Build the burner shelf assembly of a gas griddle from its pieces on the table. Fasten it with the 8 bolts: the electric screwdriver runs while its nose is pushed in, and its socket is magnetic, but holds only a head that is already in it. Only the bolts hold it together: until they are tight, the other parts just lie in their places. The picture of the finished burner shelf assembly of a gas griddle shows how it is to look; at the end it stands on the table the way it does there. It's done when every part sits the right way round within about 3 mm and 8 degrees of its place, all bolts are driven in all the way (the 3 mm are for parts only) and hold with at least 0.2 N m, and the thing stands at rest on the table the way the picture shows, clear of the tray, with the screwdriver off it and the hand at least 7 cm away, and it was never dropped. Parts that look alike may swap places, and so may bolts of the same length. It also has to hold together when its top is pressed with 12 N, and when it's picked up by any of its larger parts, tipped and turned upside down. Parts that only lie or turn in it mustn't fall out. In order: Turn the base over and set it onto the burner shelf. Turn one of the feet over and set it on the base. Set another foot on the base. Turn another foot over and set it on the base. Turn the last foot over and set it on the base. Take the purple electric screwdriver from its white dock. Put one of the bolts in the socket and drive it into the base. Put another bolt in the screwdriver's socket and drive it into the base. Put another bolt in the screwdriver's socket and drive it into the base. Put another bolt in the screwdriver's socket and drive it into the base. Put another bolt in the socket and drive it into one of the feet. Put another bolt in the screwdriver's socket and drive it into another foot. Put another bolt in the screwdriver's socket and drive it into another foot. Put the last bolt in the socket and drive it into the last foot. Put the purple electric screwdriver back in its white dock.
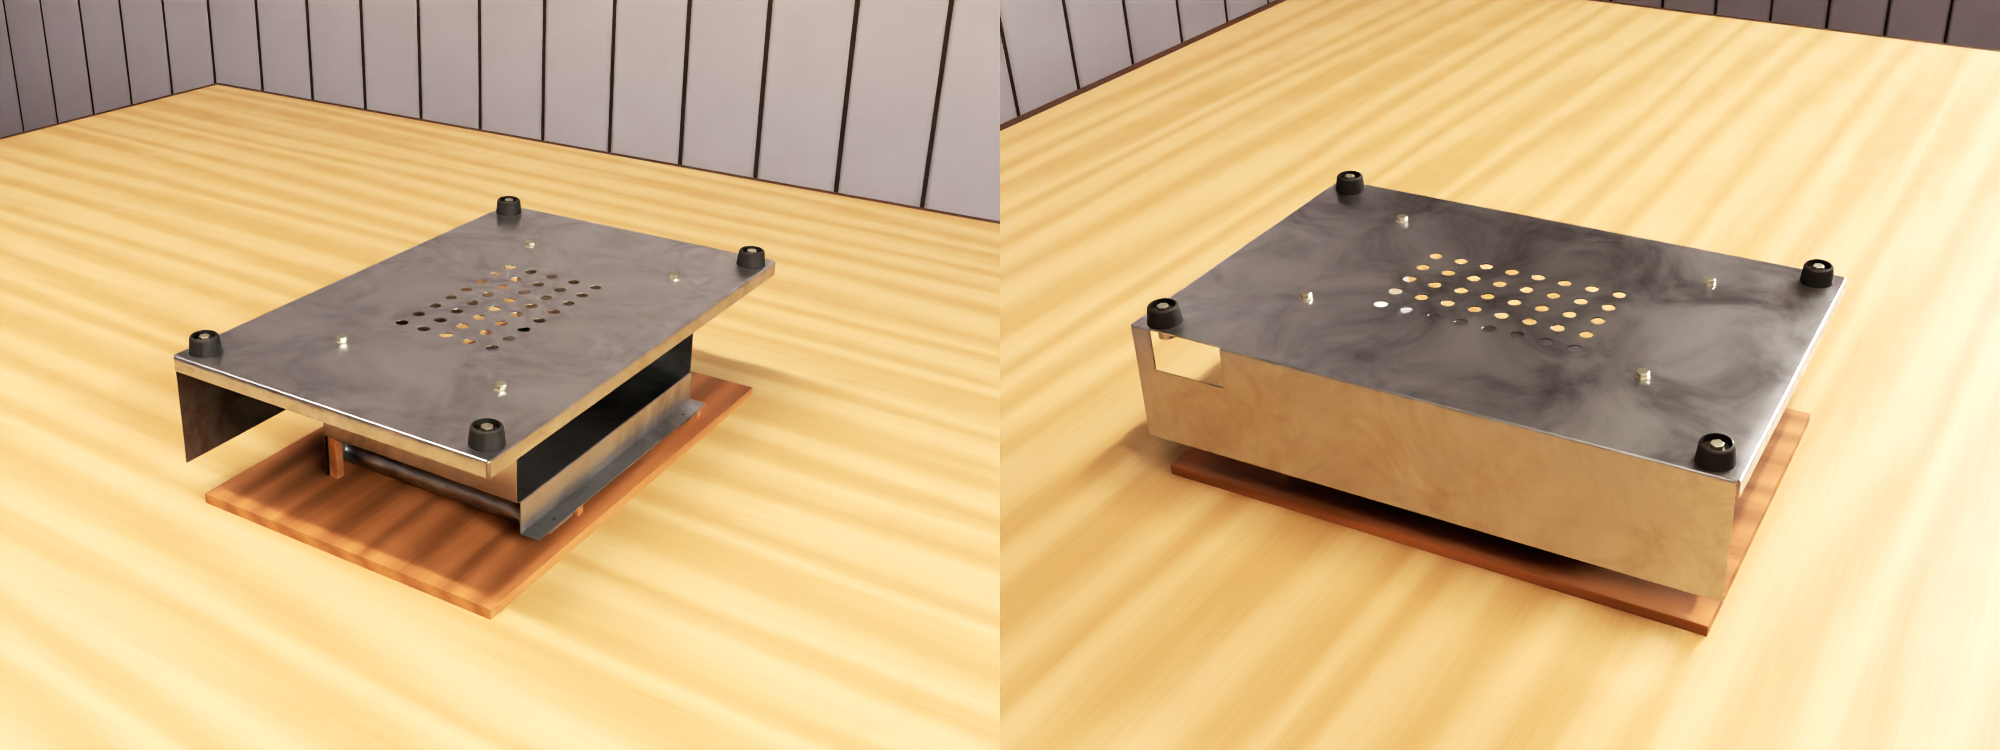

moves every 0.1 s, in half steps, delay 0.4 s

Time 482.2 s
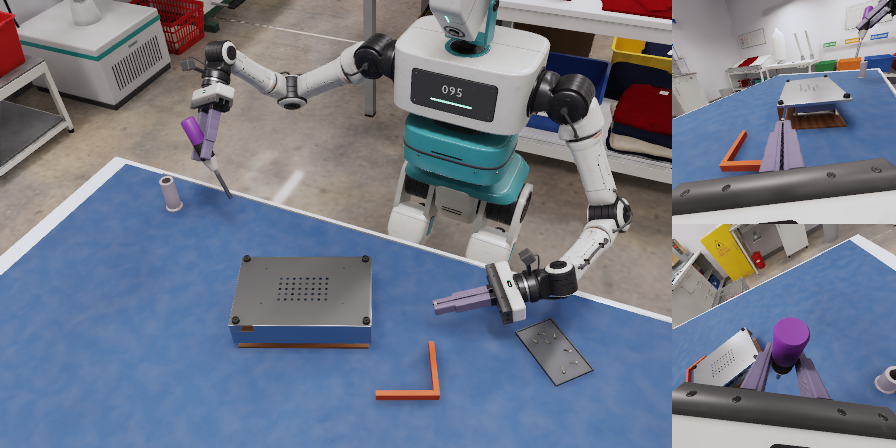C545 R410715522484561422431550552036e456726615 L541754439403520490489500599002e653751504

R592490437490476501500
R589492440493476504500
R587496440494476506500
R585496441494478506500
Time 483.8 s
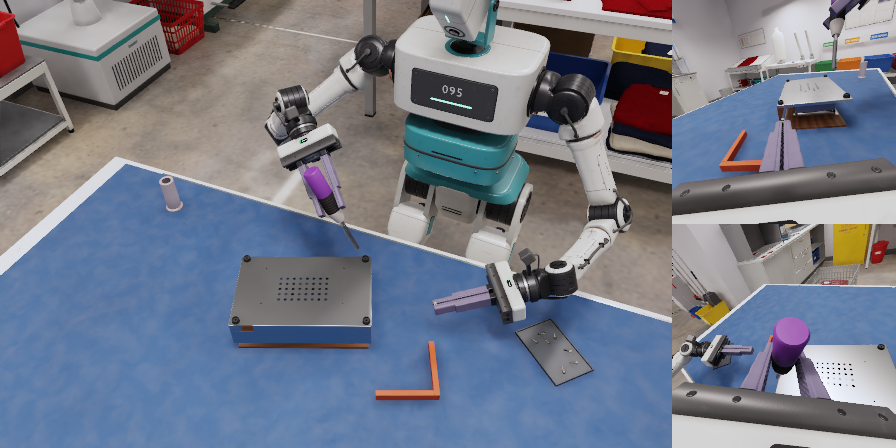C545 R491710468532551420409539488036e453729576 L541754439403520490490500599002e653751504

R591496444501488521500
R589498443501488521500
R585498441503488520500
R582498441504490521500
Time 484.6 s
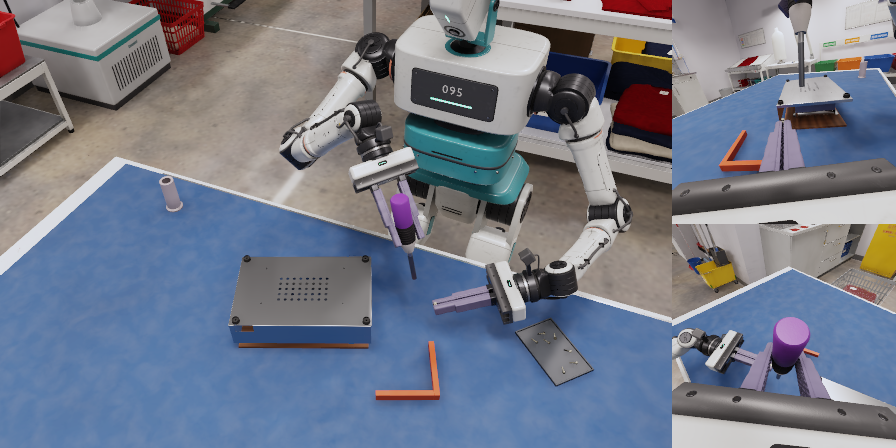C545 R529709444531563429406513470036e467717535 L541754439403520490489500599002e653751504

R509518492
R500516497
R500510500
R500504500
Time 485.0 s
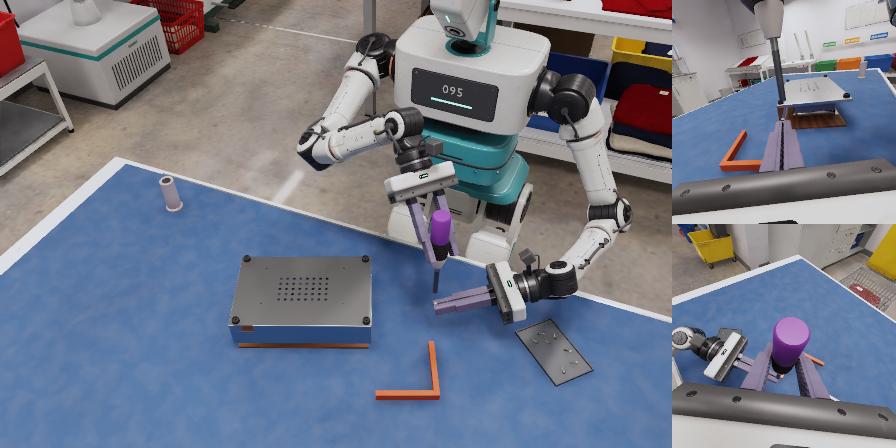C545 R543712435525571434406501465036e480708522 L541754439403520490490500599002e653751504

hold
R499500501
hold
hold
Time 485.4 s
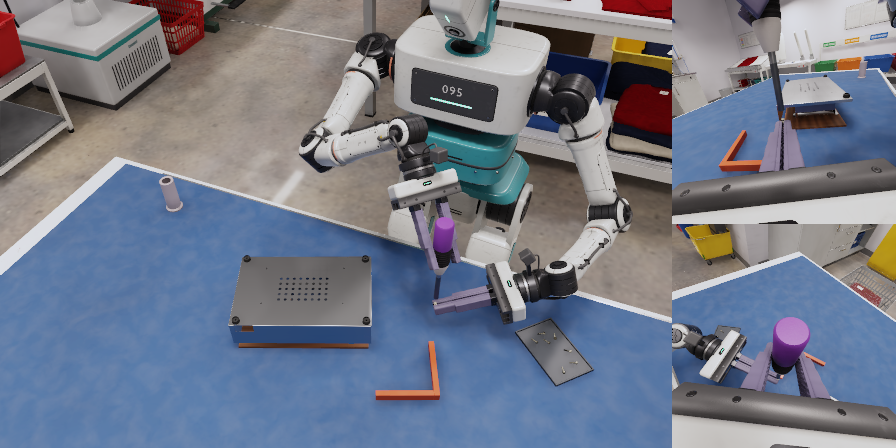C545 R543715434525571434406500465036e481709522 L541754439403520490490500599002e653751504

hold
hold
hold
hold
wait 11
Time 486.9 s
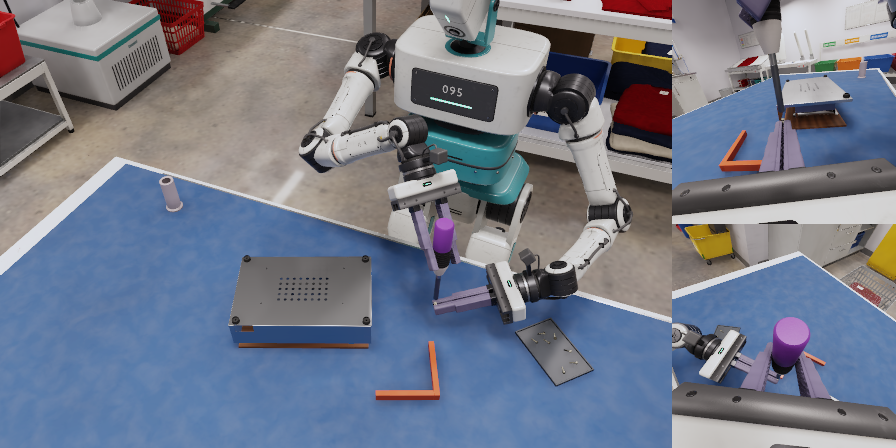C545 R543715434524571434406500465036e481709522 L541754439403520490490500599002e653751504

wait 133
R500506500
R499516499
R501518499
R503516500
R501512501
R499508501
R499506501 L500494500
R499506501
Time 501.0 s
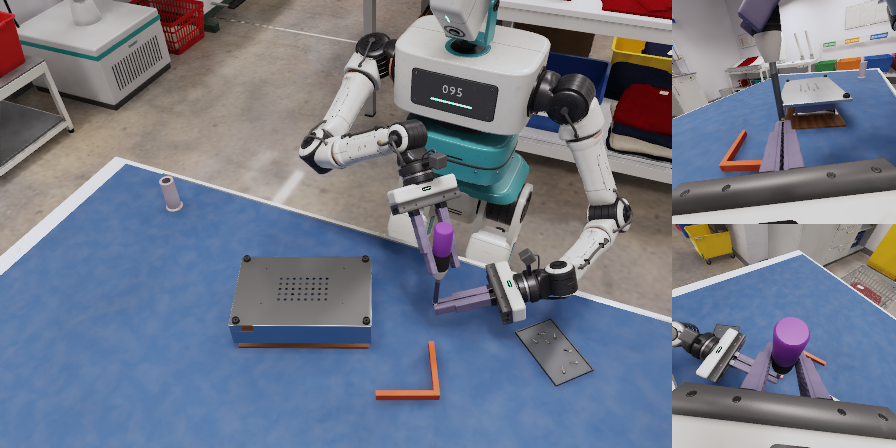C545 R543718434524571434406500465036e481711522 L541754439403520490490500599002e653751504

R500508500
hold
R500508500
R500510500
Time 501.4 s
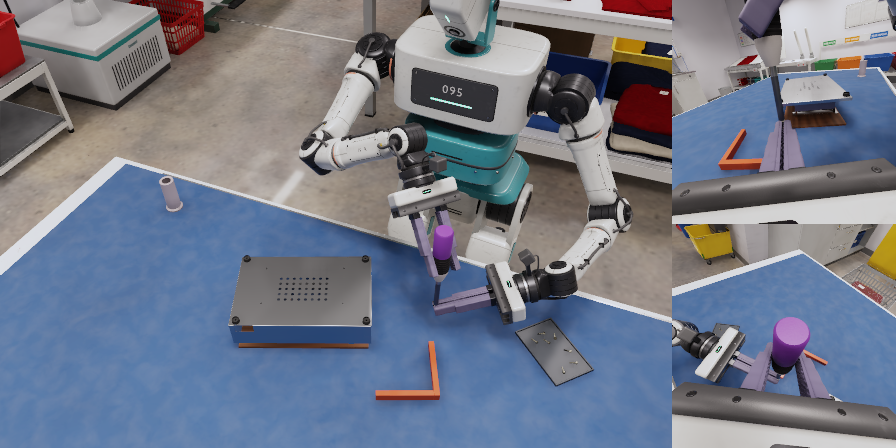C545 R543720434525571434406500465036e481712523 L541754439403521490490500599002e653751504

hold
R499508501
R499504501
R501502501
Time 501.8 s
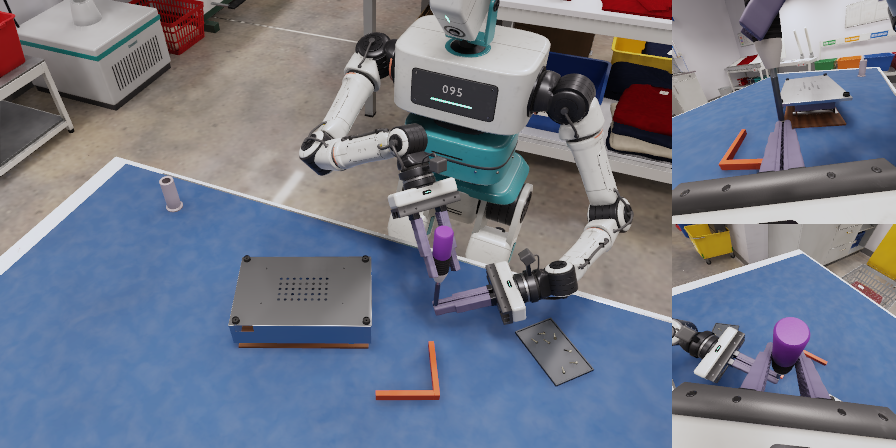C545 R543720434525571434406500465036e481712523 L541754439403521490490500599001e653751504

R501500501
R500498500
hold
hold
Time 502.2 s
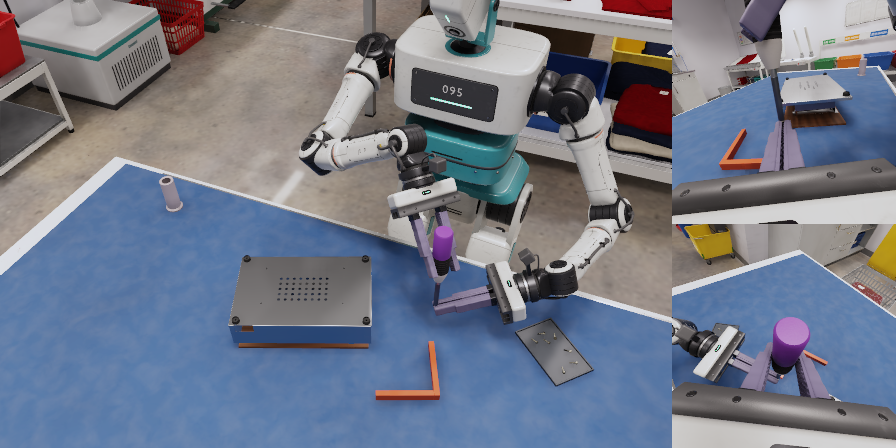C545 R543720434525571434406500465036e481712523 L541754439403522490490500599002e653751503

hold
hold
hold
hold
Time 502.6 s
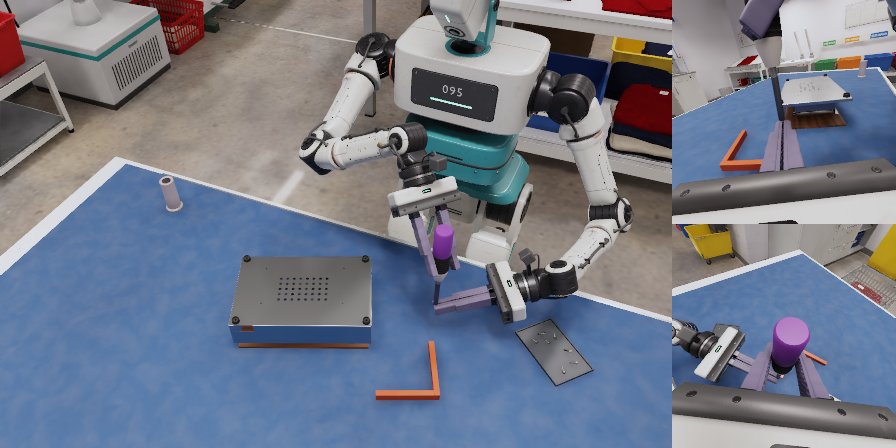C545 R543719434525571434406500465036e481711523 L541754439403521490490500599001e653751503

hold
hold
hold
hold
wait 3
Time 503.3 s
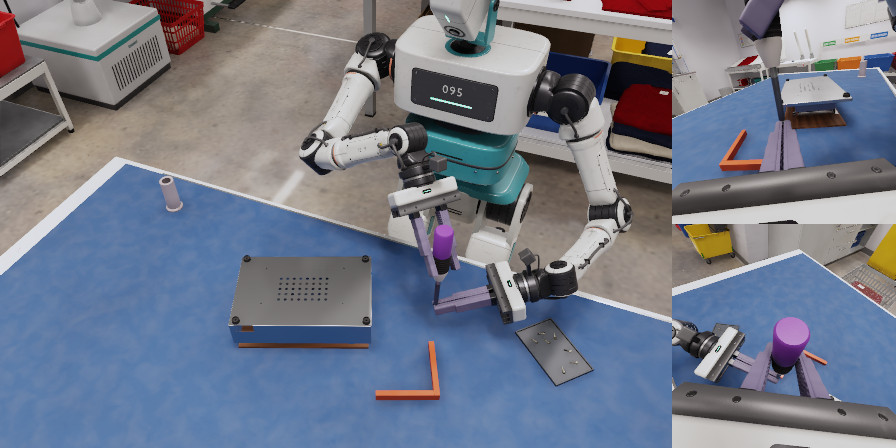C545 R543720434524571434406500465036e481712523 L541754439403521490490500599001e653751504

hold
hold
hold
hold
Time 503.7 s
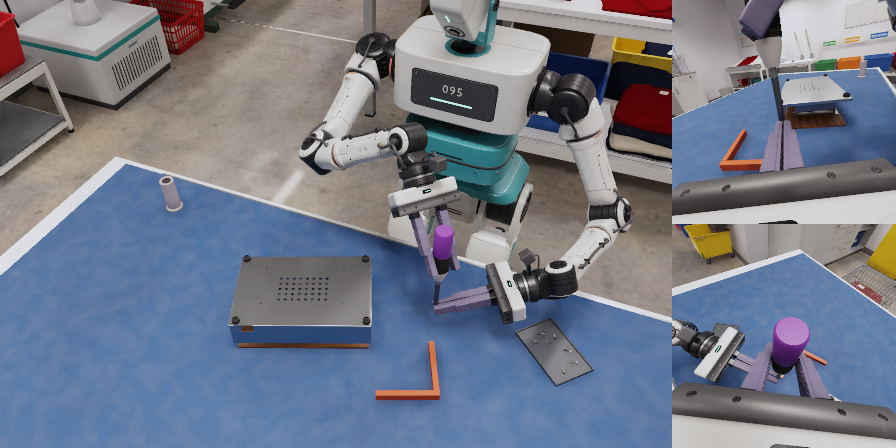C545 R543720434524571434406500465036e481712523 L541754439403521490490500599001e653751504

hold
hold
hold
hold
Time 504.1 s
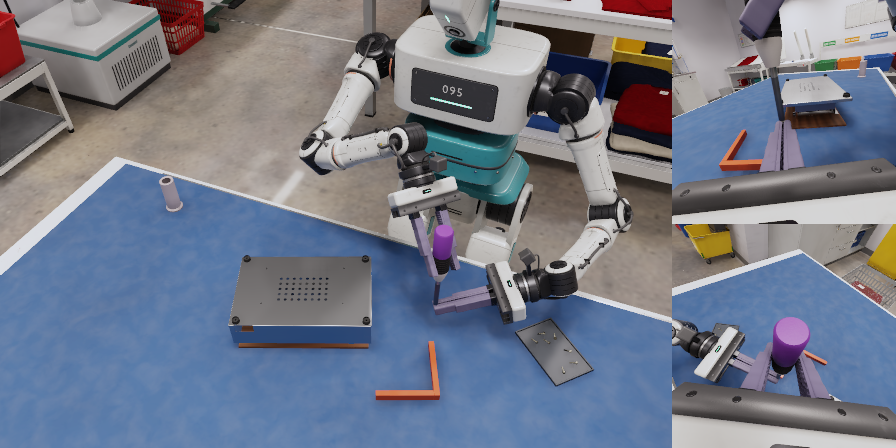C545 R543720434524571434406500465036e481712523 L541754439403521490490500599001e653751504

hold
hold
hold
hold
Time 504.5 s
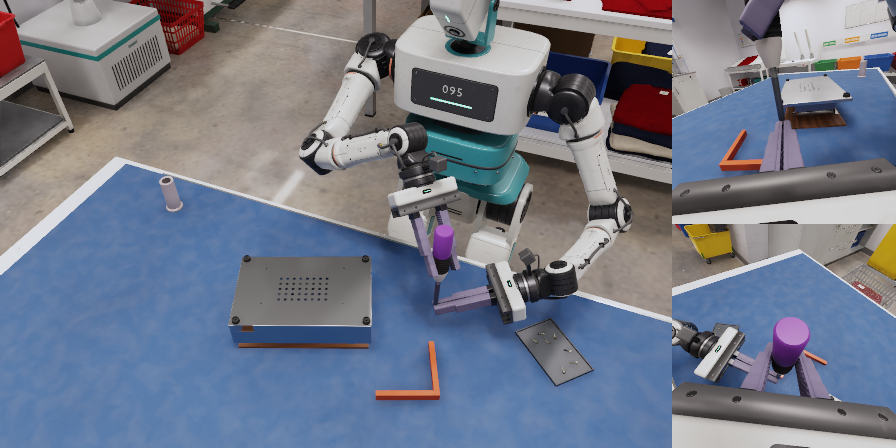C545 R543720434524571434406500465036e481712523 L541754439403521490490500599001e653751504

hold
hold
hold
hold
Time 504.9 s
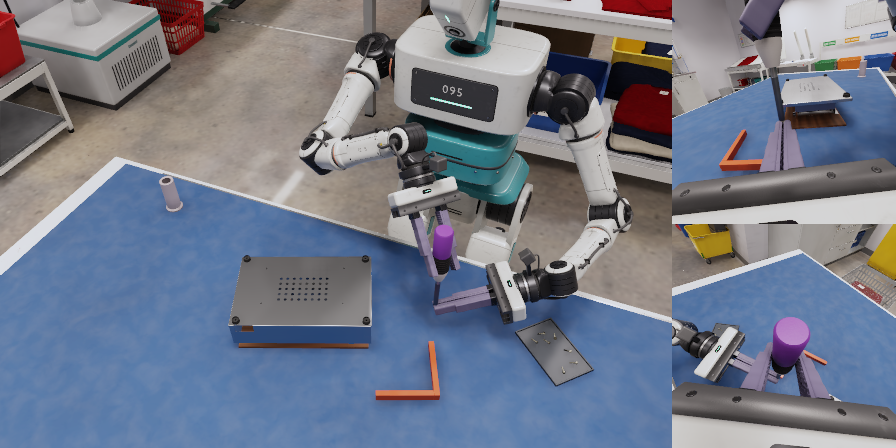C545 R543720434524571434406500465036e481712523 L541754439403521490490500599001e653751504

hold
hold
hold
hold
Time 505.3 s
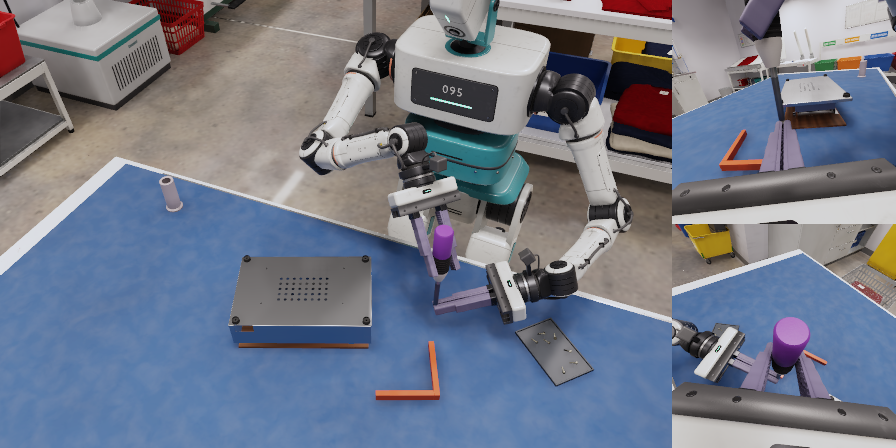C545 R543720434524571434406500465036e481712523 L541754439403521490490500599001e653751504

hold
hold
hold
hold
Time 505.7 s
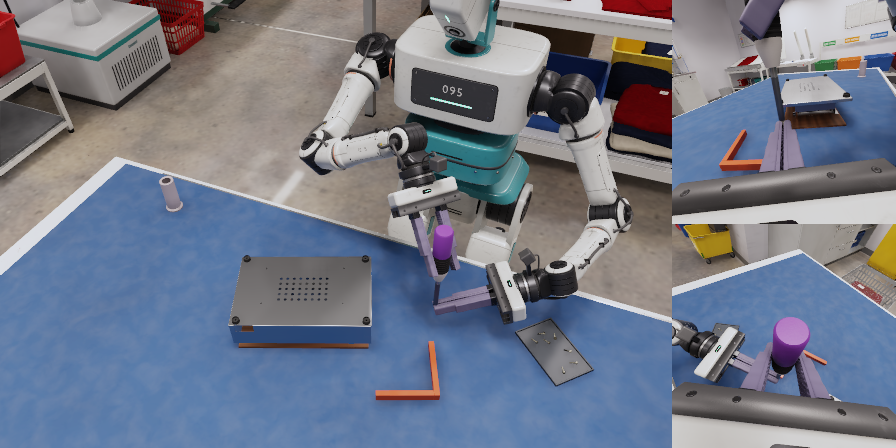C545 R543720434524571434406500465036e481712523 L541754439403521490490500599001e653751504

hold
hold
hold
R500500500
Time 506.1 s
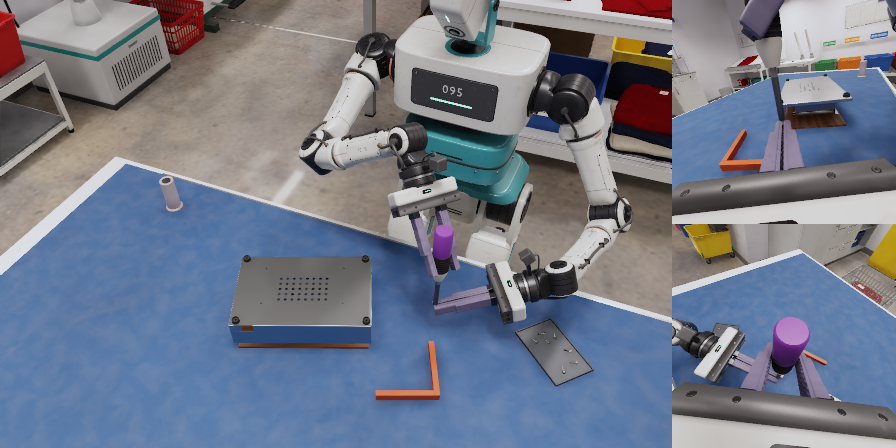C545 R543720434524571434406500465036e481712523 L541754439403521490490500599001e653751504

hold
hold
hold
hold
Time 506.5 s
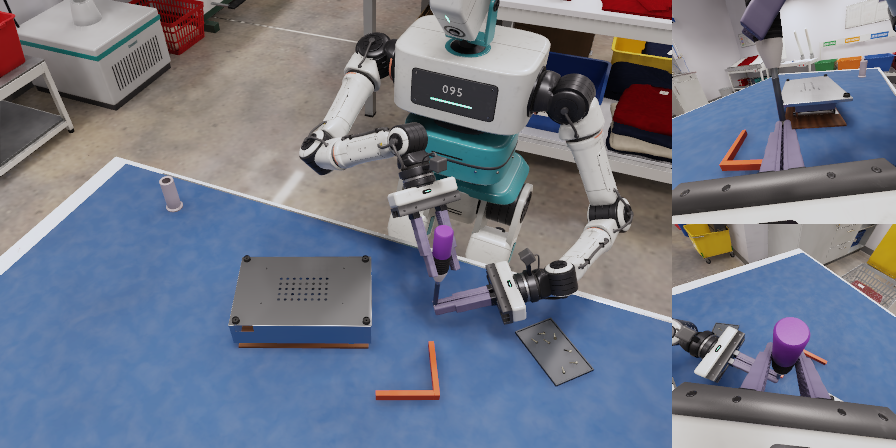C545 R543720434524571434406500465036e481711523 L541754439403521490489500599001e653751504

hold
hold
hold
hold
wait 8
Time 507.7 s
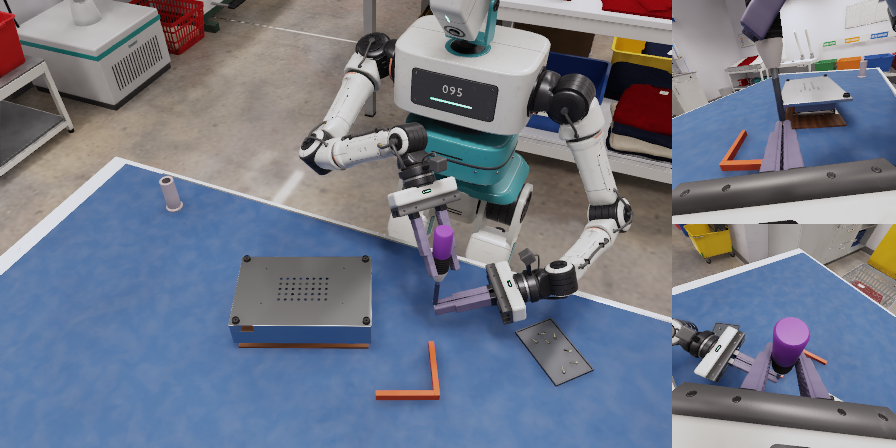C545 R543720434524571434406500465036e481711523 L541754439403521490489500599001e653751504

hold
hold
hold
hold
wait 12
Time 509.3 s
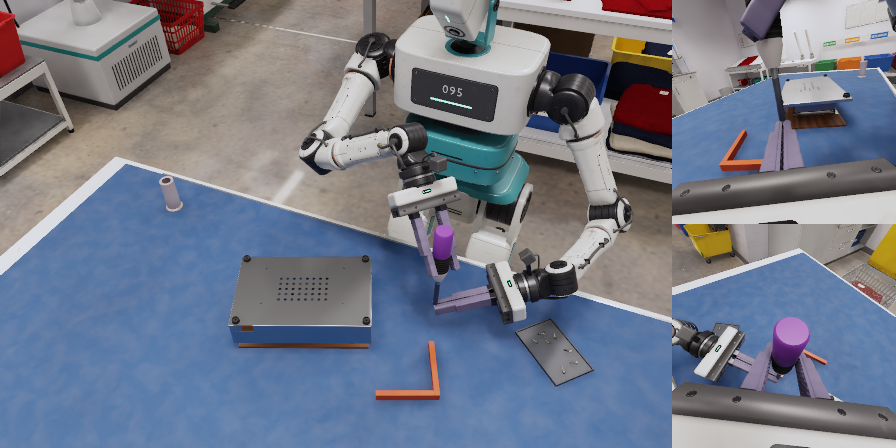C545 R543720434524571434406500465036e481711523 L541754439403521490489500599001e653751504

hold
hold
hold
hold
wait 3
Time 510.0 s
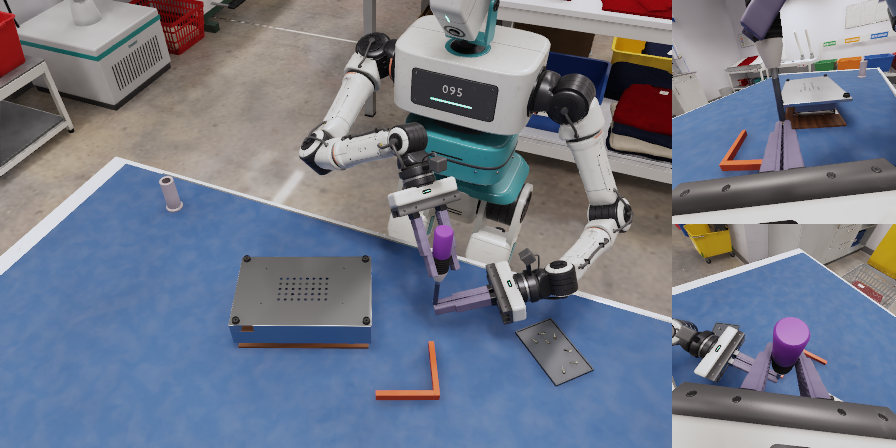C545 R543720434524571434406500465036e481711523 L541754439403521490489500599001e653751504

hold
hold
hold
hold
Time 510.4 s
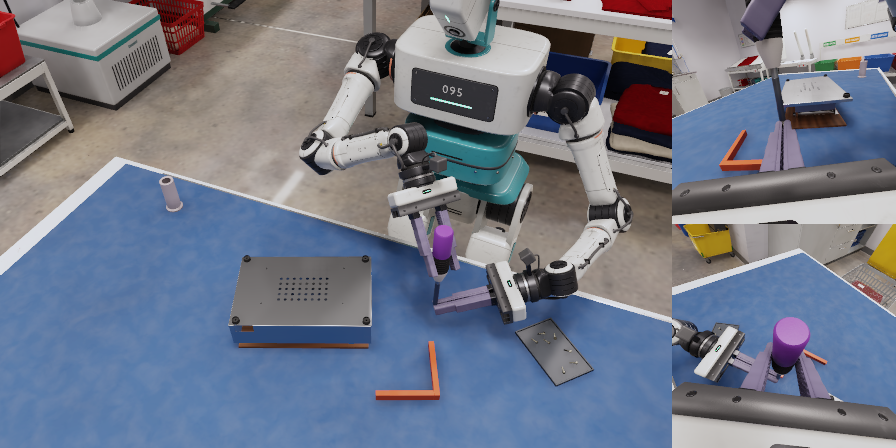C545 R543720434524571434406500465036e481711523 L541754439403521490489500599001e653751504

hold
hold
hold
hold
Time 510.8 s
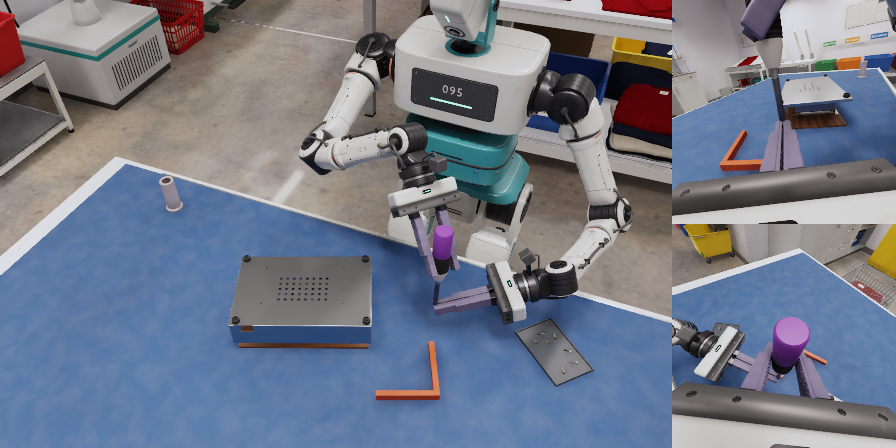C545 R543720434524571434406500465036e481711523 L541754439403521490489500599001e653751504

hold
hold
hold
hold
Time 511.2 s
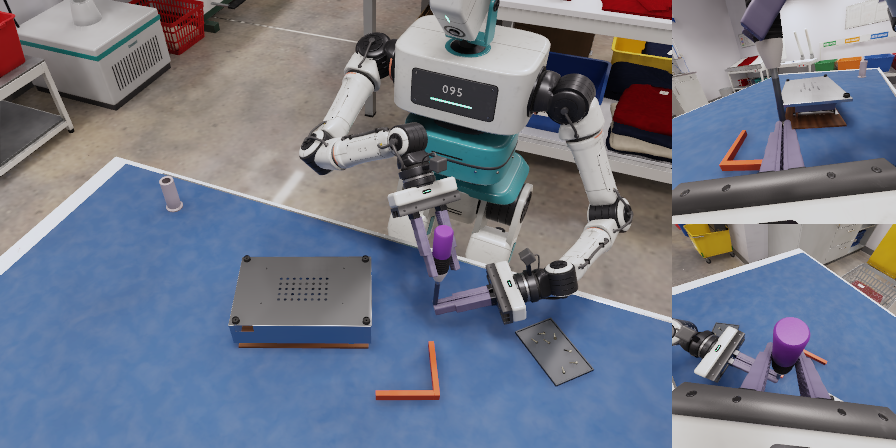C545 R543720434524571434406500465036e481711523 L541754439403521490489500599001e653751504

hold
hold
hold
hold
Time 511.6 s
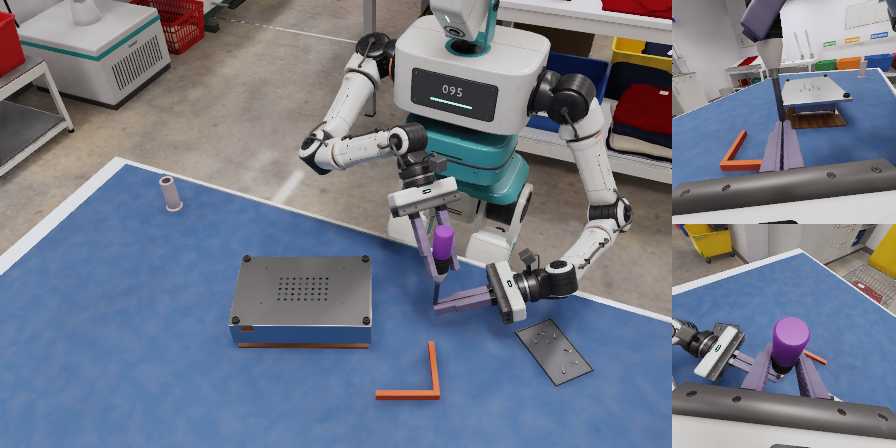C545 R543720434524571434406500465036e481711523 L541754439403521490489500599002e653751504

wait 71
L499498501499500501500
hold
hold
hold
hold
hold
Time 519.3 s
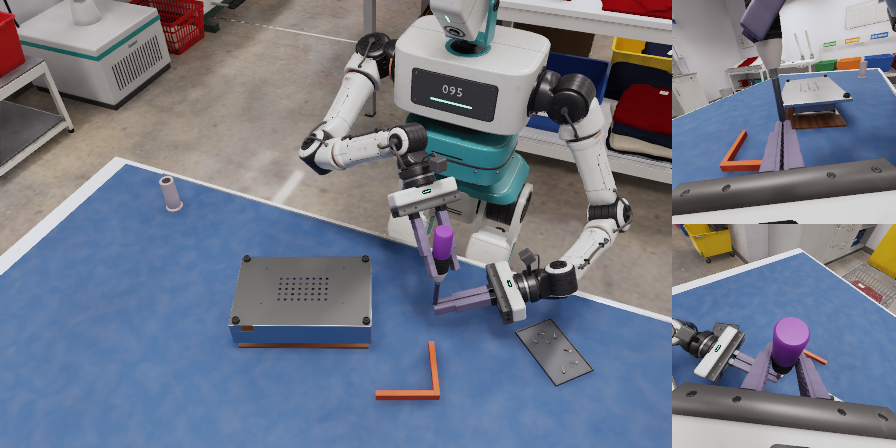C545 R543720434524572435406500465036e481711523 L541754439403520489489501599002e653751504

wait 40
L500500500500500500518
hold
hold
hold
hold
hold
R499490501 L508500503
R497480503 L524500504
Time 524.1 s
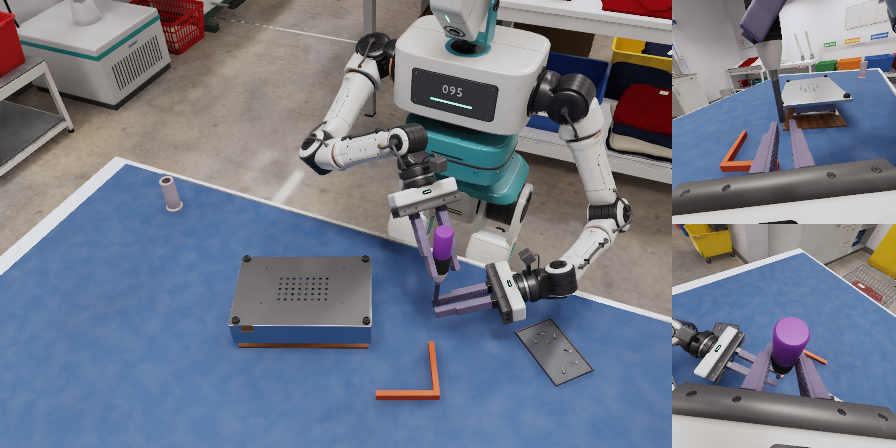C545 R543720434524571434406500465036e481712523 L541754439403520489489500599020e653751504

R487472507 L538498507494504500500
R465472513 L548498509484510501500
R438480519 L549498510470520501500
R421490528 L547500513455532503500
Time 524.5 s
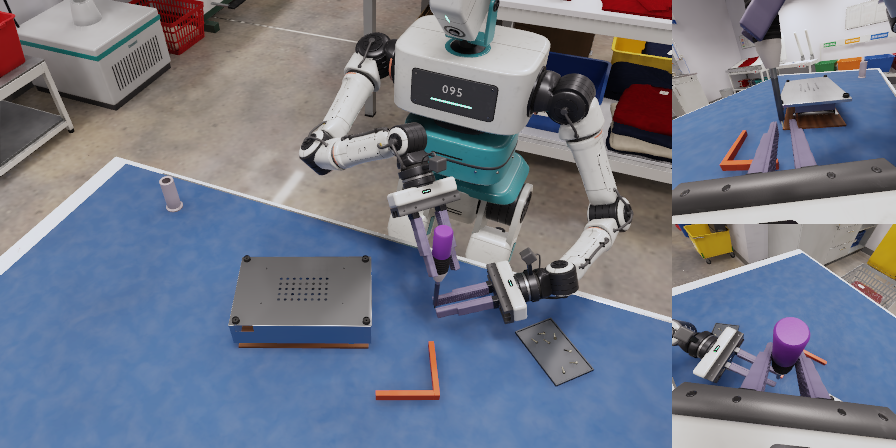C545 R543719434524571434406500465036e481712523 L542754439403520489489500599020e653751504

R412496533 L541500513443542503500
R408500535 L541502513439546501500
R408504535 L542504512439548498500
R411506535 L542506512441550497500
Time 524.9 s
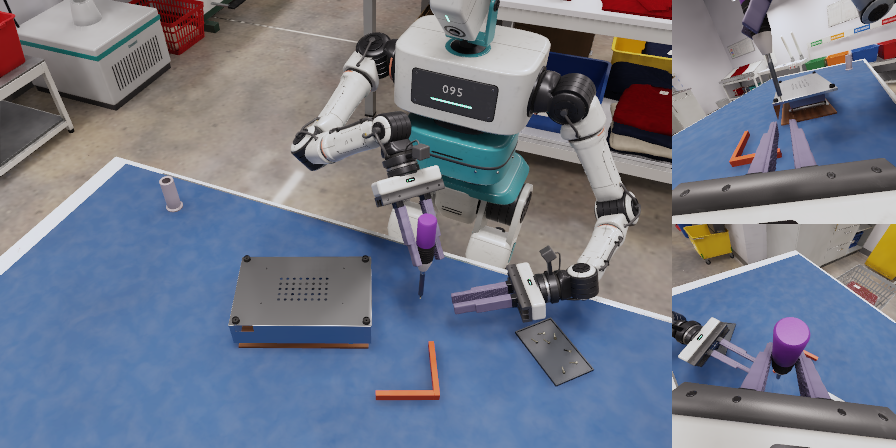C545 R533714437525571434406500465036e476710525 L552753441402519497500517599020e658750507

R411504535 L544508510442552495500
R408504535 L545510509442552495500
R408502535 L545514506443552494489
R411502535 L547518505445552493500
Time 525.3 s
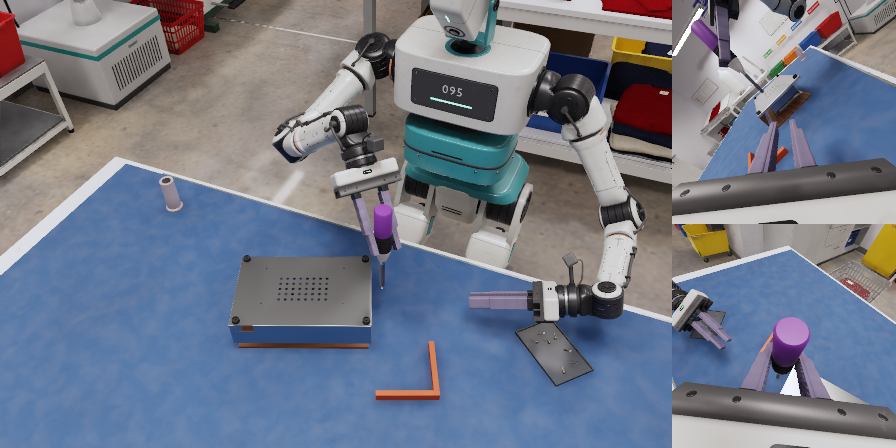C545 R513715445525571434406500465036e463713536 L562754444405523522532558575020e657747498

R412502533 L550520499446552491500e503454452
R411500532 L550520496446554491500e514444455
R409500531 L551520495448554493500e519440459
R409502531 L551520492449554491500e520442466
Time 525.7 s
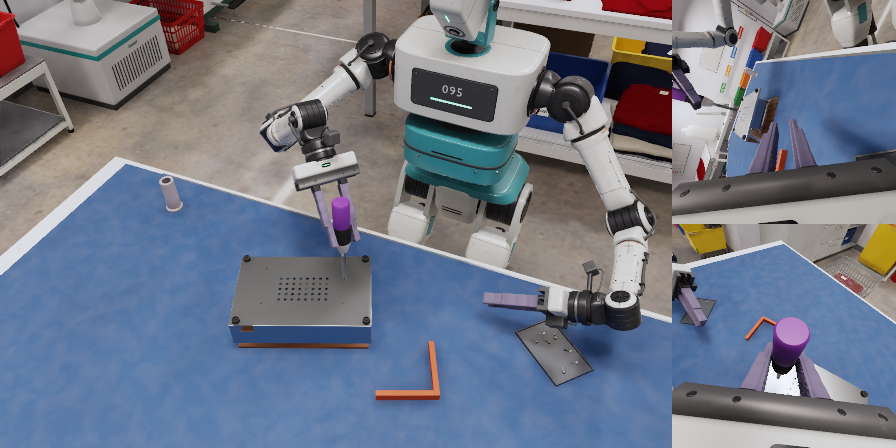C545 R493716452525571434406500465036e454715550 L571757446420542544555579526020e655740486

R409504531 L550518488452554491500e516448473
R406504533 L550518485453554493500e514454480
R414506532 L550516485455556491500
R433512526 L545514483456556490500e510470490
